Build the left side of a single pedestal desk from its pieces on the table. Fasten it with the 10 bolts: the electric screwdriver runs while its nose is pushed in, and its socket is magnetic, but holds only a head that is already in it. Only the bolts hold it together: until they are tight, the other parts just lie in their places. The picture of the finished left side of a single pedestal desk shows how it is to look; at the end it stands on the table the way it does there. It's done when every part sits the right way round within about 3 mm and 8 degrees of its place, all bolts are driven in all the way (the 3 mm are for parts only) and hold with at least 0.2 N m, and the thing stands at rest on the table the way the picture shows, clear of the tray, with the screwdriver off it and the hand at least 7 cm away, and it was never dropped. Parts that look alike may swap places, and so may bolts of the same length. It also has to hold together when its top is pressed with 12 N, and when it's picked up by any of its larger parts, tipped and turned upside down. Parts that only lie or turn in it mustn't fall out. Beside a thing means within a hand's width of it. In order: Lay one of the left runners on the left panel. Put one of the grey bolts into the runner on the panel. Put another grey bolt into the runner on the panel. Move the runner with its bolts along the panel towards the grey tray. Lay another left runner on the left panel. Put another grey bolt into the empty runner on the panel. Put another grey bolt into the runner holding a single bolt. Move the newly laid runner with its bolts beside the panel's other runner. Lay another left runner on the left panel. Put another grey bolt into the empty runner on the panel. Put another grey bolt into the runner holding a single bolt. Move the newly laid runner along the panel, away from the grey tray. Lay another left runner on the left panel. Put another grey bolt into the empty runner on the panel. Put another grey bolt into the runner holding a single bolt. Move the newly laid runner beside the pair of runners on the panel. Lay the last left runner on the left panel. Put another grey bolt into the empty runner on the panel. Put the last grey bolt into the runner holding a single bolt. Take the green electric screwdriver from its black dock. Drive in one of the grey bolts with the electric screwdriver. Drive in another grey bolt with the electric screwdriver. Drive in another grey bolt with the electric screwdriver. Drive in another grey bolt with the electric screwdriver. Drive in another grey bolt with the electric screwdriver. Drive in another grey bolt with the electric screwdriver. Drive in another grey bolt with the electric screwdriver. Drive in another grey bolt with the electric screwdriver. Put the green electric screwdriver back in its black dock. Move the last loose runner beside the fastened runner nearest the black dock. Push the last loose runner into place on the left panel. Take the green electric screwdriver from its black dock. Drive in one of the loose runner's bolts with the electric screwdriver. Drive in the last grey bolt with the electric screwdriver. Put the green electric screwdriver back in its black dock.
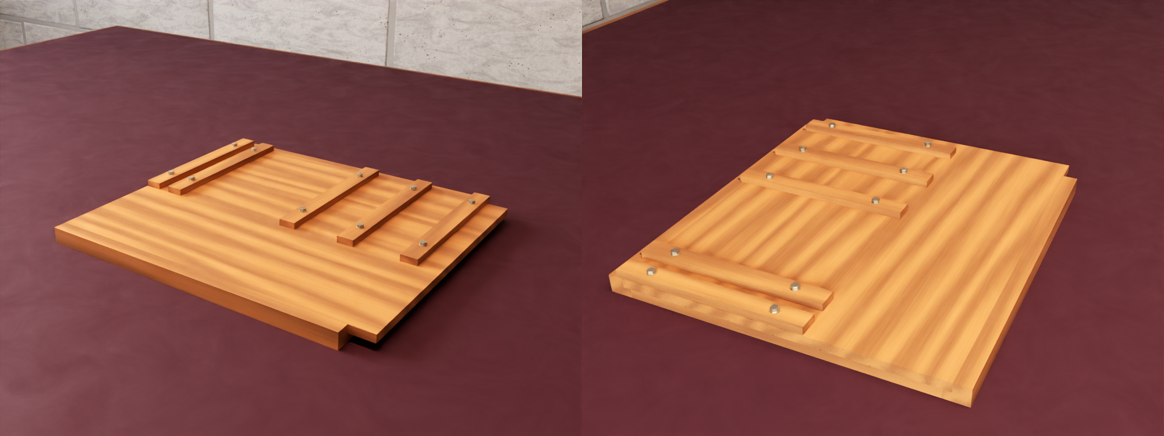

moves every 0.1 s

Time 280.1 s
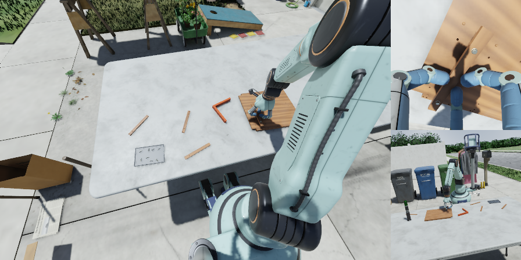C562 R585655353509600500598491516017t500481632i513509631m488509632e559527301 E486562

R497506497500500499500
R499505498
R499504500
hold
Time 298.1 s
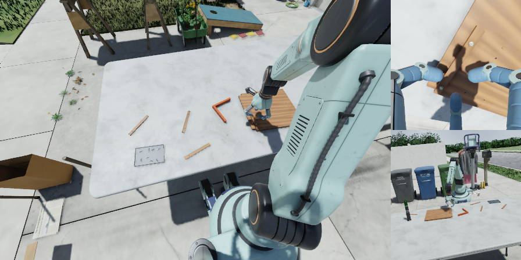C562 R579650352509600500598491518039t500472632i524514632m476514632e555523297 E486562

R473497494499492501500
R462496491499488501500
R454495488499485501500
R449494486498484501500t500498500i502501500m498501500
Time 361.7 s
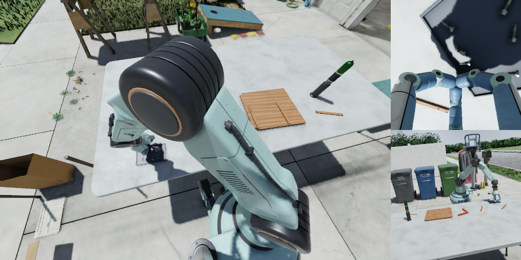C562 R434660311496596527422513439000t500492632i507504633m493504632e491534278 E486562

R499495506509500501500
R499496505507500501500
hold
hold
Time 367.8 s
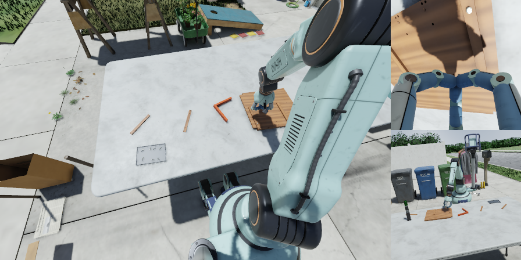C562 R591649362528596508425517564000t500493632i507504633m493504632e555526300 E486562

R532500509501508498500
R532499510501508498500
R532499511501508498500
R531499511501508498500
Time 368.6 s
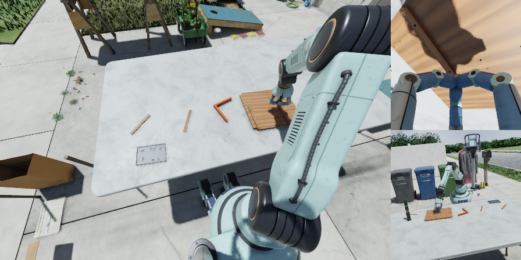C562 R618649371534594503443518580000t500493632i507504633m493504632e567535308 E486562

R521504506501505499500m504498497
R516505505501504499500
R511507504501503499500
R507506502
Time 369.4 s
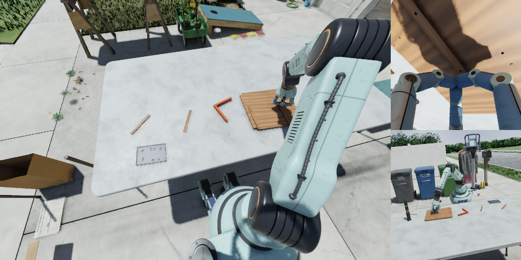C562 R625653373535594502448518584000t500493632i507504633m493504632e571541311 E486562

hold
hold
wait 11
R500503500
R501506501
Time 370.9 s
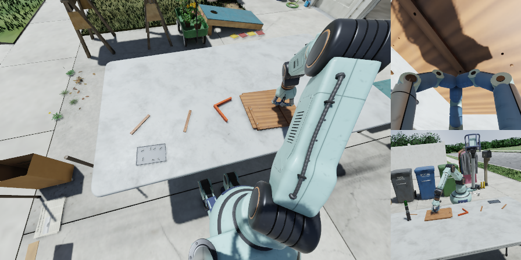C562 R625654373535594502448518584000t500493632i507504633m493504632e572541311 E486562

R501505501
R501503500
Rm504498498
R500501500
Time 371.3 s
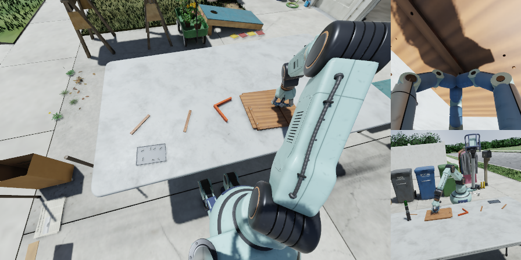C562 R626655373535594502448518584000t500493632i507504633m493504632e572542312 E486562

hold
Rt500502498i494497495m504498497
hold
hold
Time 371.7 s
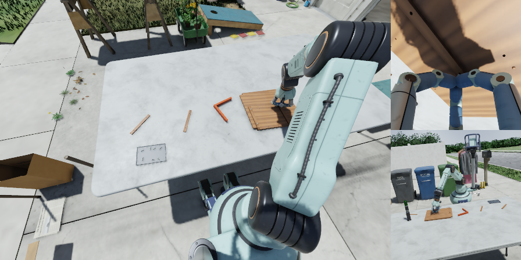C562 R625655373535594502448518584000t500492632i507504633m494504632e572542312 E486562

hold
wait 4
R500501500
R500502500
R500503500
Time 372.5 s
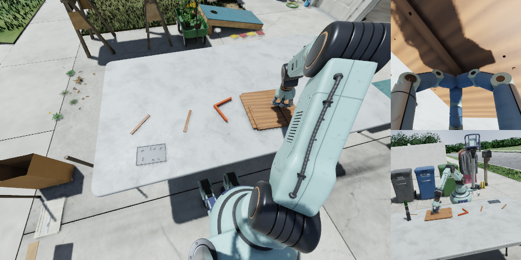C562 R625656373535594502448518584000t500492632i507504633m493504632e572542312 E486562

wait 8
Rm504498498
hold
hold
R500499500
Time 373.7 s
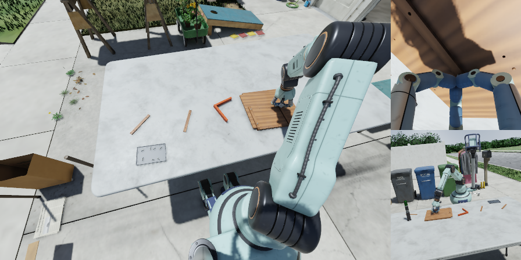C562 R625656373535594502448518584000t500492632i507504633m493504632e572542312 E486562

R500498500
Ri494497495
hold
hold
hold
hold
hold
Rm503498498
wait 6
R500501500
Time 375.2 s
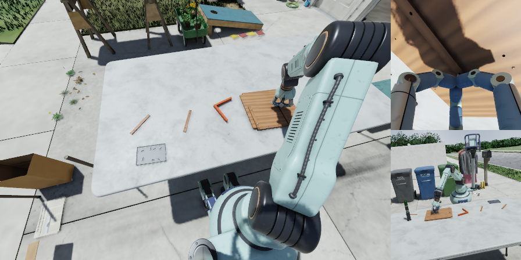C562 R625655373535594502448518584000t500492632i507504633m493504632e572542312 E486562

R500502500
R500502500
R500501500
hold
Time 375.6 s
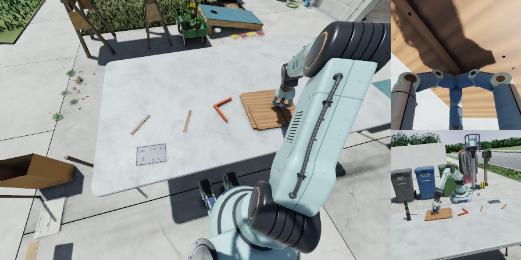C562 R625656373535594502448518584000t500492632i507504633m493504632e572542312 E486562

Ri494496494
Rm503499499
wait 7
R500499500
R500498500
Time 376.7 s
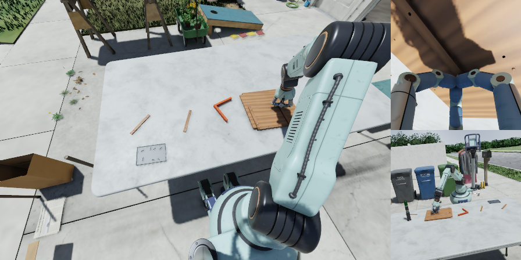C562 R625656373535594502448518584000t500492632i507504633m493504632e572542312 E486562

R500498500
hold
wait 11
R501500499
Rt500502499
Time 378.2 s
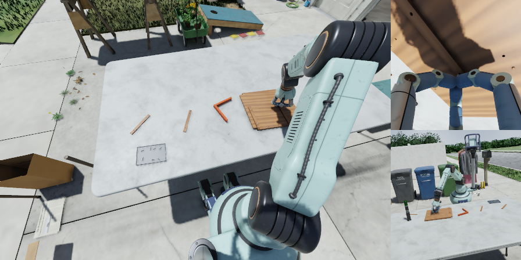C562 R625655373535594502448518584000t500492632i507504633m493504632e572542312 E486562

hold
hold
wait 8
R500501500
R500502500
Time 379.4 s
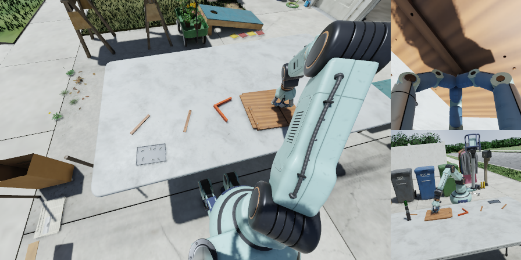C562 R626656373535594502448518584000t500492632i507504633m493504632e572542312 E486562

R500502500
R500502500
hold
hold
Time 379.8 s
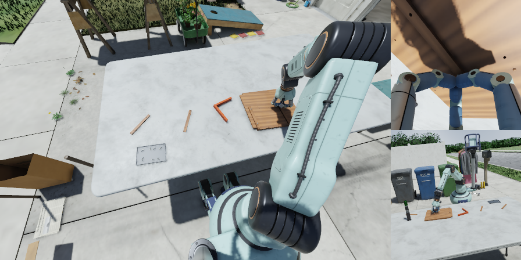C562 R626656373535594502448518584000t500492632i507504632m493504632e572542312 E486562

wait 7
R500501500
R500499500
R500498500
R499498500
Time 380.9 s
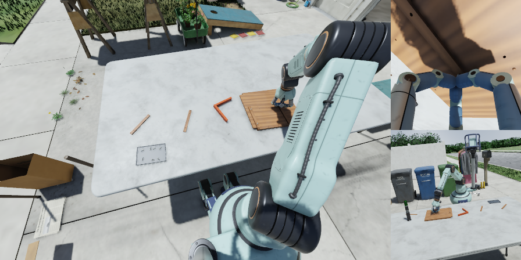C562 R625655373535594502448518584000t500492632i507504633m493504632e572542312 E486562

hold
R499500501
hold
R500500500
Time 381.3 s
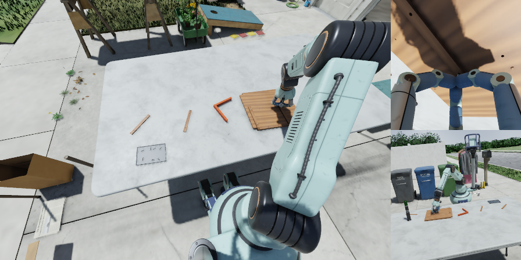C562 R625655373535594502448518584000t500492632i507504633m493504632e572542312 E486562

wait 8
R500501500
R500502500
R500502500
hold
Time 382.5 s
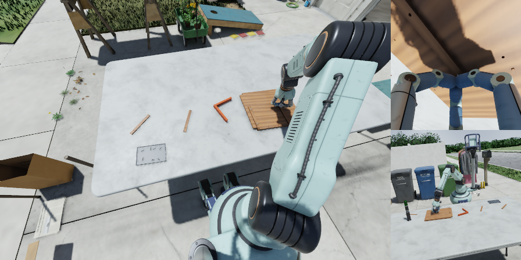C562 R625656373535594502448518584000t500492632i507504633m493504632e572542312 E486562

R500501500
hold
hold
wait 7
R500501500
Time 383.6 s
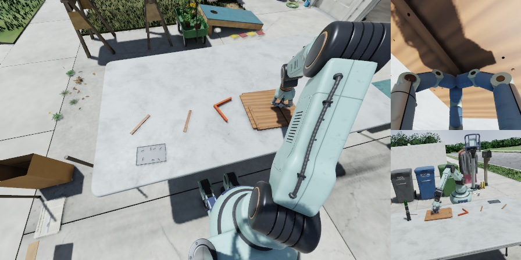C562 R625656373535594502448518584000t500492632i507504633m493504632e572542312 E486562

R500502500i495497496m502500500
R500502500t500501500i498499499m501500500
Rt500499500i501500500m499500500
Rt500497500i503502500m497501500
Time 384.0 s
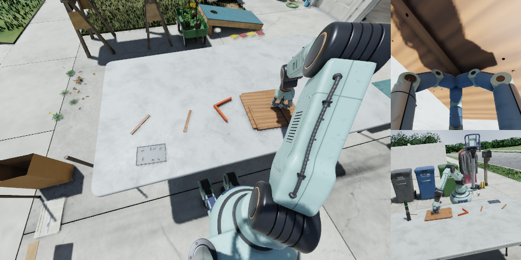C562 R625657373535594502448518584000t500492632i507504633m493504632e572543312 E486562

Rt500495500i504502500m496502500
Ri504502500
hold
Ri501501500m499501501
Rt500498500i502501500m498502501
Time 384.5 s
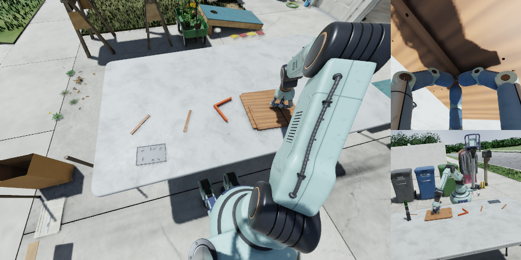C562 R625657373535594502448518584009t500487632i511506633m489506632e572543312 E486562

R500498500
R500494500i501501500
R500488500m499500500
R500484500
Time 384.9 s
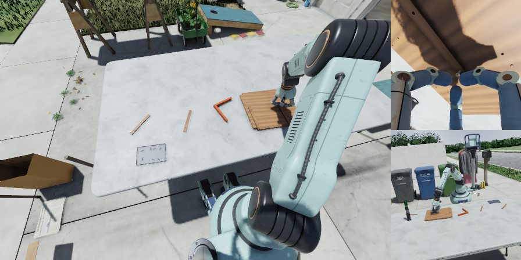C562 R625653373535594502448518584013t500485632i512507633m488507633e572541311 E486562

R500488500
hold
R500500500
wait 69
R499500500
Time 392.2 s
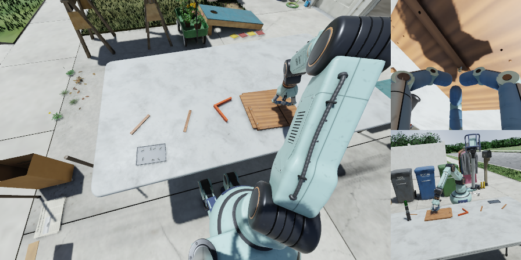C562 R625651373535594502448518584013t500485632i512507633m488507633e571540310 E486562

R495500498500499500500
R488500496499497500500
R477501492498495501500
R468501488497493502500
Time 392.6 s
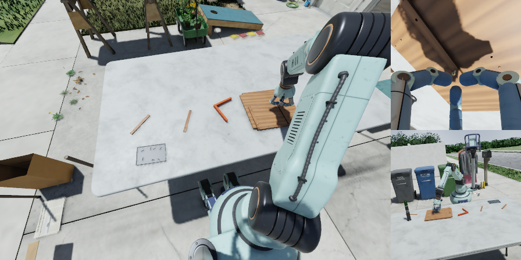C562 R619651371535594502445518581013t500485632i512507633m488507633e568537309 E486562

R459501485496490502500
R453501484496489502500
R450501483496488503500
R450501483495488503500
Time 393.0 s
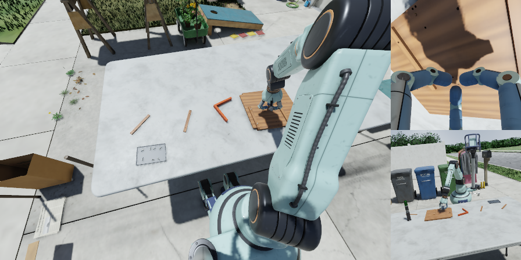C562 R600652364531595503431521570013t500485632i512507633m487507633e559531305 E486562

R450500482495488503500
R449500482496488503500
R450501483496488503500
R450501483496488503500
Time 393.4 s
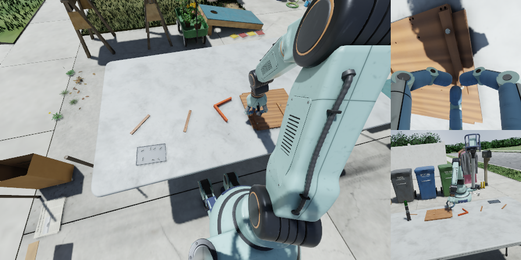C562 R577652356528596502419522554013t500485632i512507633m487507633e550525300 E486562

R450501483496488503500
R448501483496488503500
R448501483496488504500
R449502483496488504500
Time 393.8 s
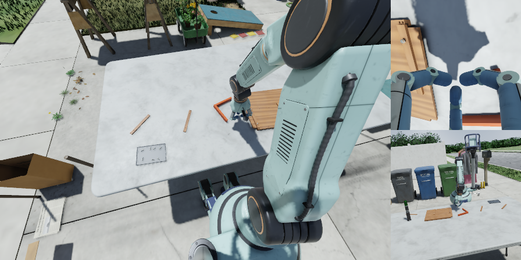C562 R555652349524597502410521537013t500485632i512507633m487507633e542522295 E486562

R450502483497488503500
R449501482497488503500
R449501482497488504500
R449501483497488504500
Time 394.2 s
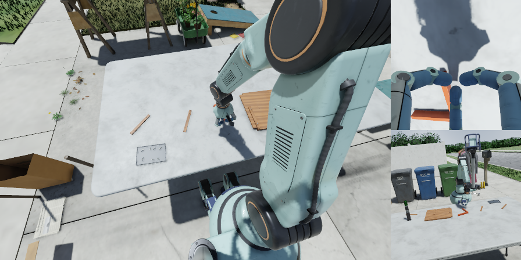C562 R532653341520598502404519519013t500485632i513507633m487507633e534520291 E486562

R449501483497488503500
R449501483497488503500
R449501483497487504500
R449501483497487504500
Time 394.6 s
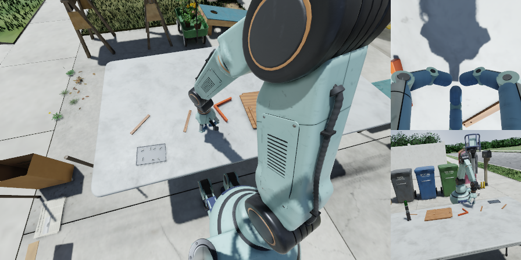C562 R510653333516599502401516499013t500485632i513507633m487507633e527521289 E486562

R449502483497488503500
R449503483498488503500
R449502483498488504500
R449501483498487504500
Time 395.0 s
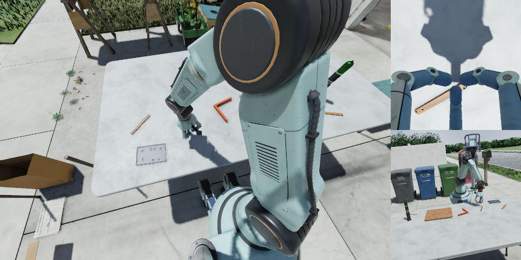C562 R487654325512599501403512480013t500485632i512507633m487507633e518523287 E486562

R450501484498487503500
R449501483498488503500
R448501482499488504500
R450502483499488504500
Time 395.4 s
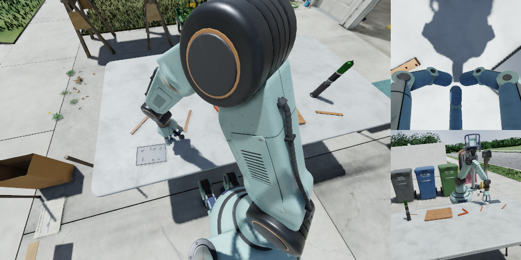C562 R465654318508600501408507462013t500485632i512507633m487507633e508526285 E486562

R449501482499487504500
R450501482499487503500
R452501483499488503500
R453501484499488504500
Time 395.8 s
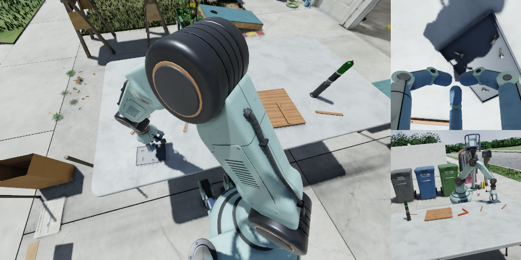C562 R443655310504600501417503444013t500485632i512507633m487507633e497532283 E486562

R460502487499490503500
R469503490500492502500
R481504494500495502500
R490504497
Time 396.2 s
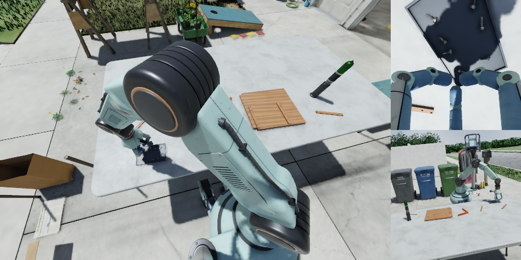C562 R429656305501600500424501435013t500485632i512507633m487507633e490537281 E486562

R496502499
hold
R500500500
hold
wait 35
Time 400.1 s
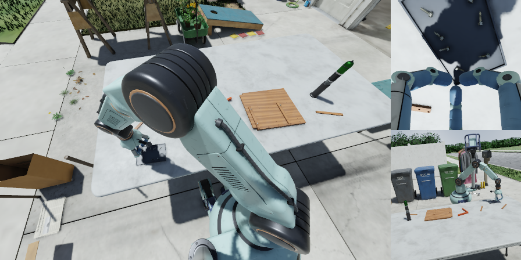C562 R428657305500600500424500435013t500485632i512507633m487507633e489537281 E486562

R501502499500501500500
R502506498500503500500
R503511498500505500500
R503515498500505500500
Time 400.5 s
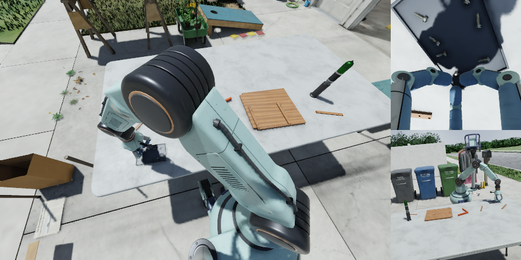C562 R428660304500600500421500439013t500485632i512507633m487507633e489538281 E486562

R502514499500504500500
R501510500
R501506500
hold
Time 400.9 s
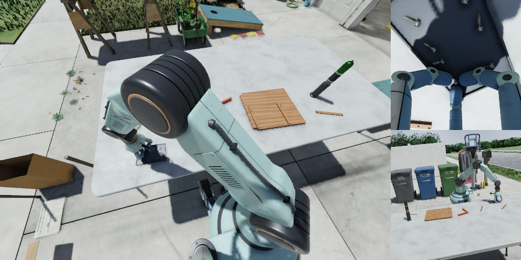C562 R429664304500600500420500441012t500485632i512507632m488507632e487540282 E486562

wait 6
Rt500505500i496498500m504498500
hold
Ri496498500m504498500
Rt500504500i496498500m504498500
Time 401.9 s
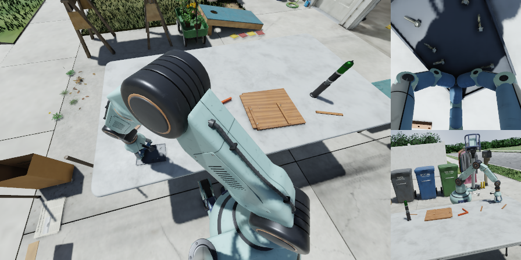C562 R429664304500600500419500441004t500490632i509505632m491505632e487540282 E486562

R500502500t500504501i496498501m504498501
Rt500499500i500499500m500499500
R500503499t500501498i497498497m503498497
Rt500503496i495497494m505497494
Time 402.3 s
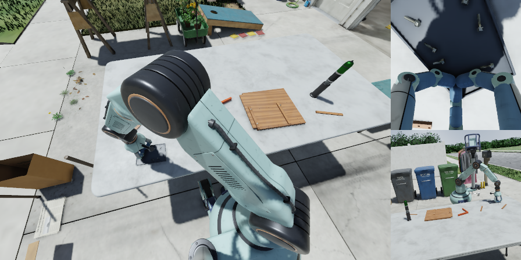C562 R429664304500600500419500441001t500491632i507504632m493504632e487540282 E486562

Rt500505497i494497495m506497495
Rt500502499i497499498m503499498
Rm503499499
hold
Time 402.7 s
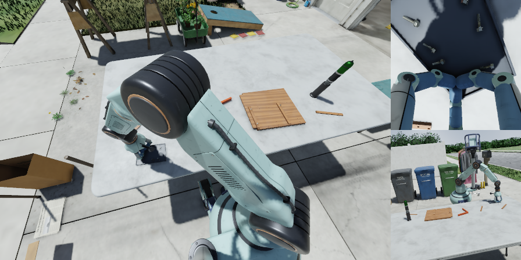C562 R429664304500600500419500441001t500491631i507504631m493504631e487540282 E486562

Ri497498499
hold
hold
hold
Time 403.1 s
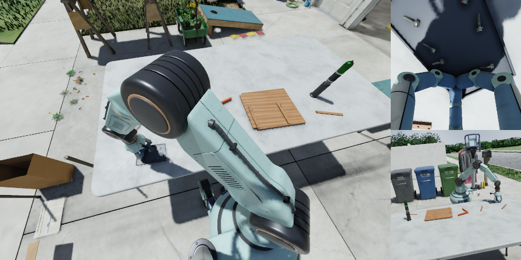C562 R429664304500600500419500441001t500491631i507504631m493504631e487540282 E486562

hold
hold
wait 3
R500501500
R500499500
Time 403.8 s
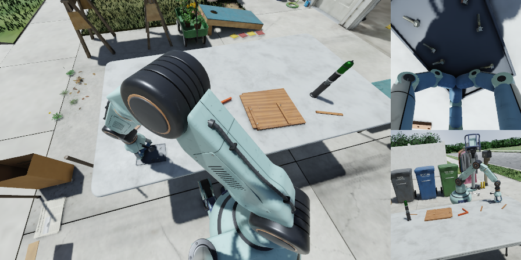C562 R429664304500600500419500441001t500491631i507504632m493504631e487540282 E486562

R500495501
R501489503500498500500i498498498
R502485507500494500500
R502485512500487500500
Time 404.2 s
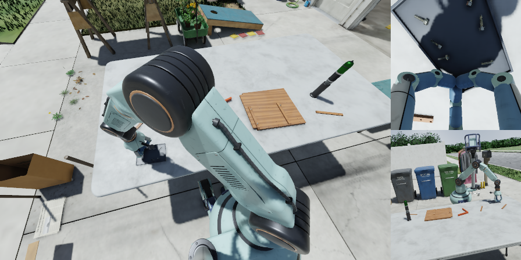C562 R429660305500600500422500437001t500491632i507504632m493504632e489538282 E486562

R502489516500479500500
R503494518500471500500
R503498519500467500500
R503500520500465500500i497497498
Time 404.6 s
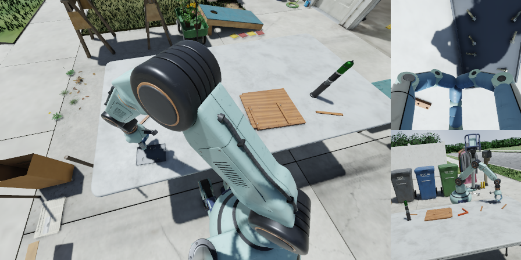C562 R430656313500600500453500412001t500491632i507504632m493504632e491538285 E486562

R503502519500467500500
R503505518501473500500
R503508515501480500500
R502510510500489500500
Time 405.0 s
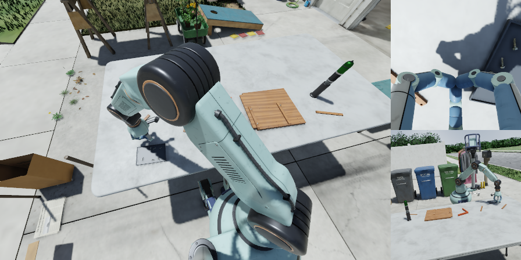C562 R432658321500600500493500400001t500491632i507504632m493504632e491541288 E486562

R501512506500495500500
R500512502
R500510500
R500507500
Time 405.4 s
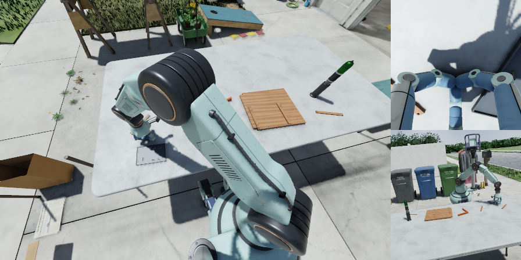C562 R432663322500600500498500400001t500491632i507504632m493504632e490544290 E486562

R500504500
hold
hold
Rm503500498
hold
